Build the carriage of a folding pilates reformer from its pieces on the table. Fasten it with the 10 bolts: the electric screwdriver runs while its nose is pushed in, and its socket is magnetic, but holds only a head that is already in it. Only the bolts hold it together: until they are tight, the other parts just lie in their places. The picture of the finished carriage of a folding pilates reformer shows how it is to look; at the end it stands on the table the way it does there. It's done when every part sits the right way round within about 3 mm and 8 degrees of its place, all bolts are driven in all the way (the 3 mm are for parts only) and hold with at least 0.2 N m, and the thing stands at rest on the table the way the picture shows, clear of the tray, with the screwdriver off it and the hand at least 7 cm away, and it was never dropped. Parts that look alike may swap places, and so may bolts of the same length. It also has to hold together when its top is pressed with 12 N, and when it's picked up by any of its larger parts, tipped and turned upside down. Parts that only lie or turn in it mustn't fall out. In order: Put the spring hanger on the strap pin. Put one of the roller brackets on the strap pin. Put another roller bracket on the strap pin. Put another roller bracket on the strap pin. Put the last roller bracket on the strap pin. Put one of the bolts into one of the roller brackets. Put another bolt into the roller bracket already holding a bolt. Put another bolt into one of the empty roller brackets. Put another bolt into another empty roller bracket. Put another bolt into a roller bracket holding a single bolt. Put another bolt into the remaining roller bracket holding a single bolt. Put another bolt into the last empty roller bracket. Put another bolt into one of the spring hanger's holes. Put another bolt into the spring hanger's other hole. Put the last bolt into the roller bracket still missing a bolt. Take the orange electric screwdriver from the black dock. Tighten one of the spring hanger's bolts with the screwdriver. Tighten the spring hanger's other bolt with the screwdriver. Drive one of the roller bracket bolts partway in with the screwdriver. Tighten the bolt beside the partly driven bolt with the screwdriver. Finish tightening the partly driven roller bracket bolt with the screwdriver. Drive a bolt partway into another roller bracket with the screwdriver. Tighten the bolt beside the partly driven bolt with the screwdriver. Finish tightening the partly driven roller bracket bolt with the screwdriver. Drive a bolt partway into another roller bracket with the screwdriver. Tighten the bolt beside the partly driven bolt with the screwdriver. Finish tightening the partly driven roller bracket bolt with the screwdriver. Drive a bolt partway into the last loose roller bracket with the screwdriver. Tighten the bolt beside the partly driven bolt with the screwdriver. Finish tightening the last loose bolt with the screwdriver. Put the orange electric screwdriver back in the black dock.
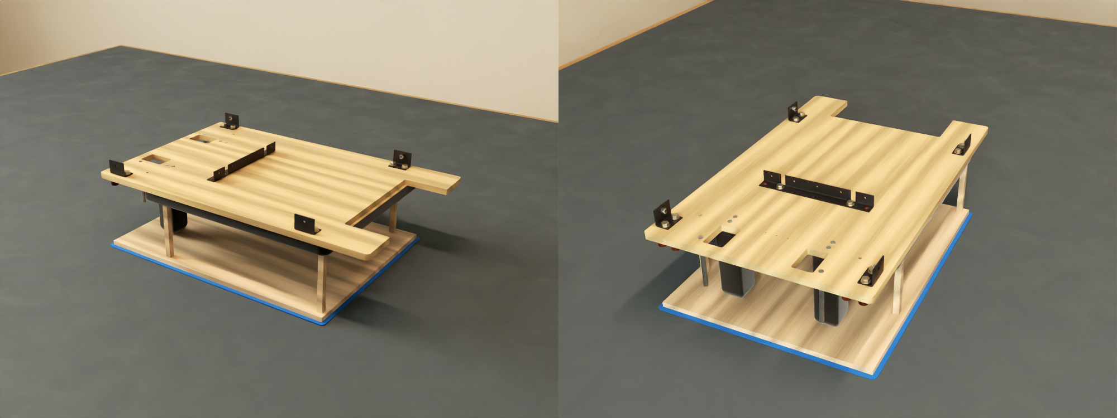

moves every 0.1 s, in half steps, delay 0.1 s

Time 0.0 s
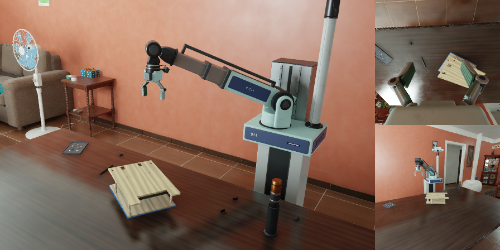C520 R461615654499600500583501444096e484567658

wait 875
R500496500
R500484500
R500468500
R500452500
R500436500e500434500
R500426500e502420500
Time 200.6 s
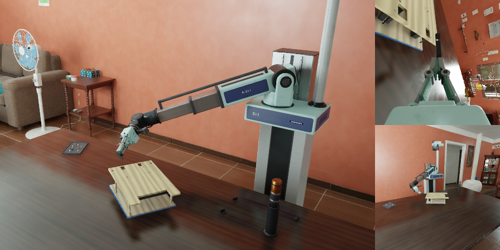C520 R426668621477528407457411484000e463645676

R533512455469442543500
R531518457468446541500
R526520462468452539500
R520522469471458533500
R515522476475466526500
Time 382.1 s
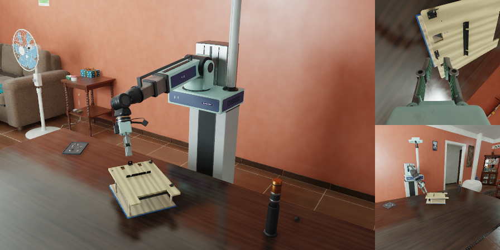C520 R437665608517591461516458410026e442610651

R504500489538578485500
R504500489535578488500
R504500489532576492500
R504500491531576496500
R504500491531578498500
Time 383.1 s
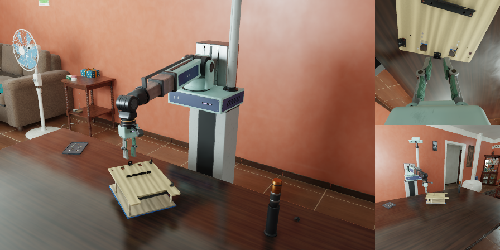C520 R439665604502600495422499438026e450606630

R501502496510528502500
R500502498506516501500
R500500500502508500500
hold
hold
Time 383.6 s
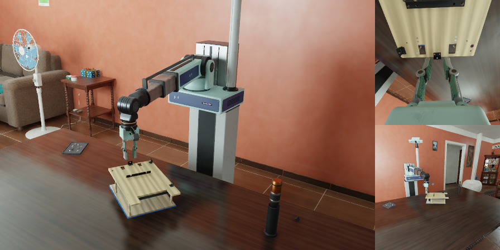C520 R439666604500600502411501455026e451606626

hold
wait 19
R500506500
R500512500
R500522500
R500528500498498498500
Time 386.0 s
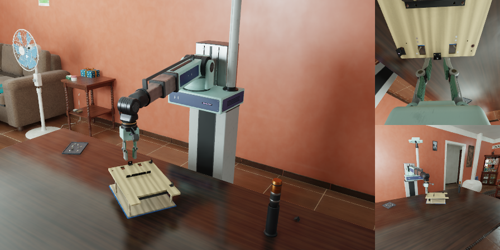C520 R439667604500600502411500455026e451607626

R500530500
R500530500
R500524500
R500518500
hold
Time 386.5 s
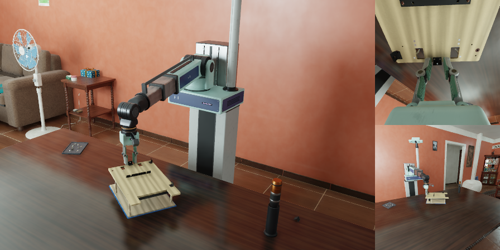C520 R439673604501600501411501454026e450612626

R500504500500500500473
hold
hold
hold
hold
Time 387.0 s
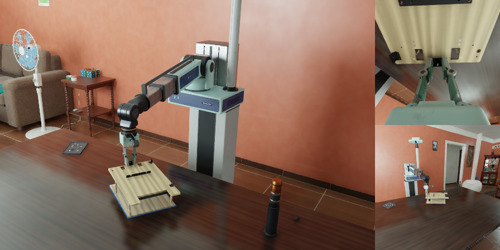C520 R439673604501600501411501454018e450612626

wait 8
R500496500
R500490500500498500500
R496480497500488500500
R493472495500476500500
R484468489500458500500
R477468483500442502500
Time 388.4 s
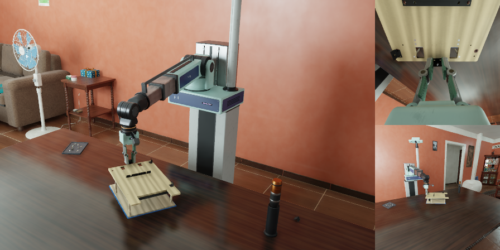C520 R438670603501600501415501447018e449609625

R470476478500428502500
R466484475500420502500
R462494473500414500500
R462500473500410500500
R461504470500408500500
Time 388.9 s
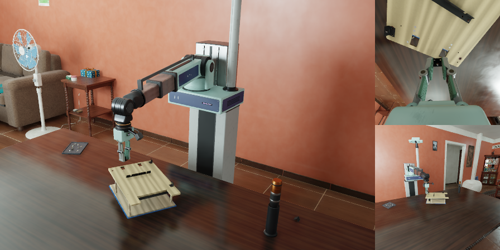C520 R432666599499600501452500412018e444607620

R461508470500408502500
R461510470500408502500
R462512473500410502500
R466512475500418500500
R470512478500428500500
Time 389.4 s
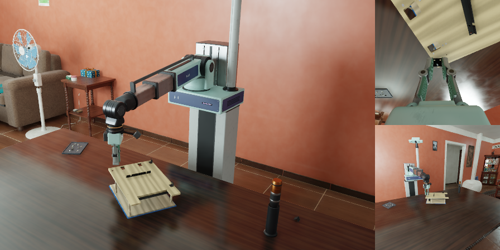C520 R425668593499600500513500401018e437608614

R477512483500444500500
R486510489500460500500
hold
hold
hold
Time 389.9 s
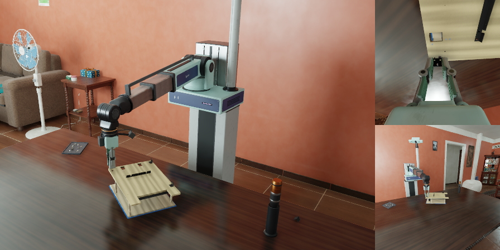C520 R421670590499600500544500410018e434610612

hold
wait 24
R498502500500498502500
R498504500
R498508502
R500510502501498504500
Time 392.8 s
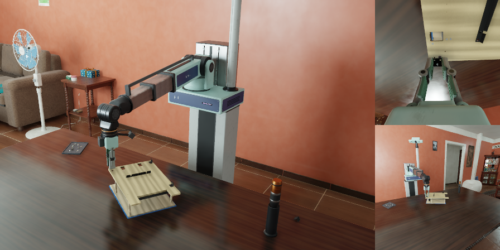C520 R421670590498600500545501411018e434610612

R500512502
R500510500
R500510500500500502500
R500508500
R500508500
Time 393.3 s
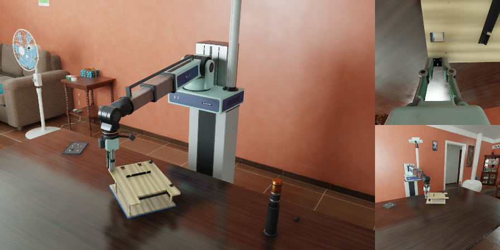C520 R421672590496600500546502411018e435612612

R500508500
hold
R500506500
R500506500
R500500500
hold
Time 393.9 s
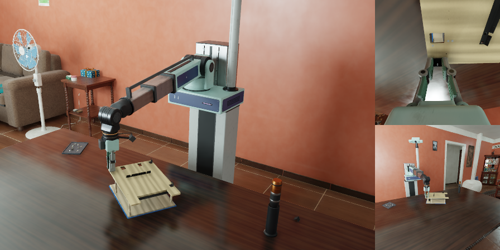C520 R421673590496600500546501411018e435613612

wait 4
R500500500500500500514
R500500500500500500508
hold
hold
hold
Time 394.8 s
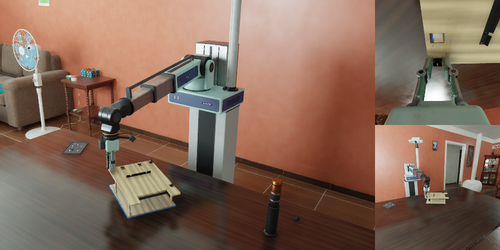C520 R421673590496600500546502411026e435613612

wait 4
R500498500
R500494500
R500486500
R500478500
R500470500
R500464500
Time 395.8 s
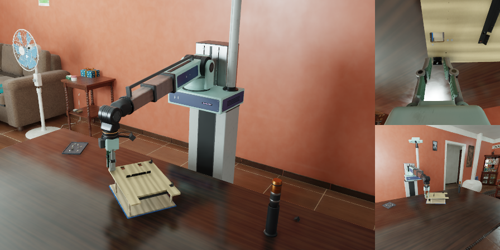C520 R421671590496600500546502411026e435611612

R500468500
R500476500
hold
R500494500
hold
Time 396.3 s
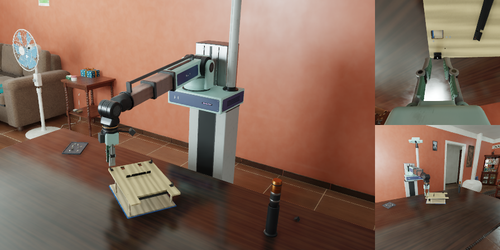C520 R421666590496600500546502411026e435606612

hold
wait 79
R505498497
R513492496498504498500
R532488492495508493500
R552482485492512488500
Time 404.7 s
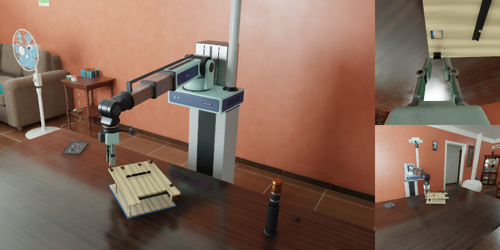C520 R422665590496600500545501411026e436606612

R577482478491516484500
R599484470489518482500
R614490467490520480500
R621496464488522477500
R625502463490522478500
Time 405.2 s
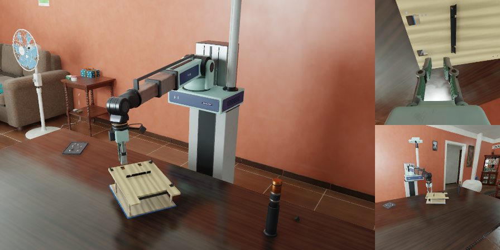C520 R440662585507599493534491406026e447604612

R629506461490522476500
R636508461490520476500
R638508459490520476500
R638510459492520476500
R638512459492520476500
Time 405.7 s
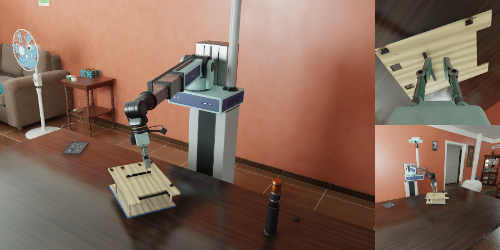C520 R466663577521596484517481403026e464606610

R636514461492520476500
R633514462492520476500
R633514462495520475500
R633516462495518475500
R634516460495518475500
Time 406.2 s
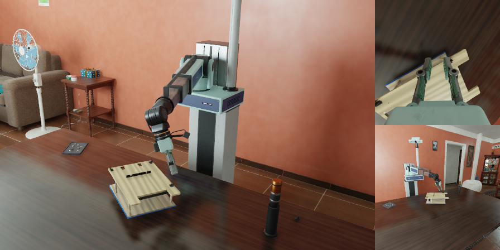C520 R493666570534591477500475403026e481612607

R636516461495518475500
R638516461495518473500
R640520459497518473500
R640522459497516473500
R640522459497516473500
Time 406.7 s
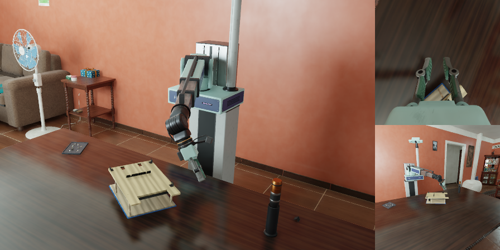C520 R521669562546583469483474405026e499619604

R638520459497516473500
R636520461499516471500
R636520459499516471500
R638524459499516471500
R638526459499514471500
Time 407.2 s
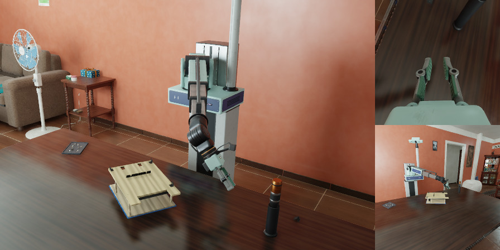C520 R549673554557573463468478408026e518628600

R638528461499514471500
R634528460499514471500
R632530460501514472500
R630530460502512470500
R628532459502512470500
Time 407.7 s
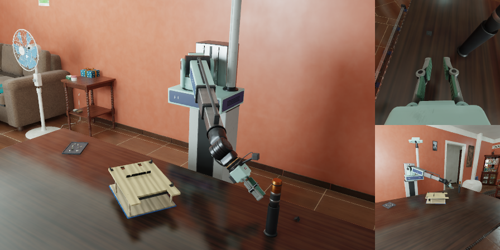C520 R576679547566562457456486411026e537639595

R619534464502512470500
R608534468502512470500
R586532476501508474500
R563528481502506480500
R539520489500504488500
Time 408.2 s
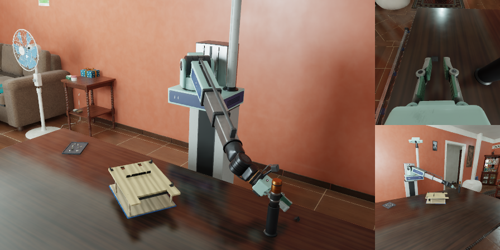C520 R598686540574548453448497415026e552651590

hold
hold
R502500498500500498500
hold
hold
